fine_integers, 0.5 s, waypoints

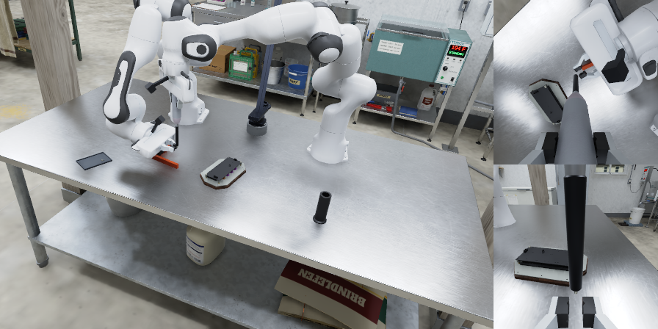R 487 -175 108, 0 99 -14, 100 0 0, 12. L 485 -158 296, 1 -1 -100, -57 -82 0, 32. Camera 1554 472 842, -80 -26 -54, -36 93 8
48660,-17537,10771,-13065,-13134,-11436,1202,48538,-15776,29612,29954,-9435,239,3187

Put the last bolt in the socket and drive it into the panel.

49429,-22278,10326,-12536,-15142,-12226,1202,48907,-10989,29111,29961,-9412,235,0
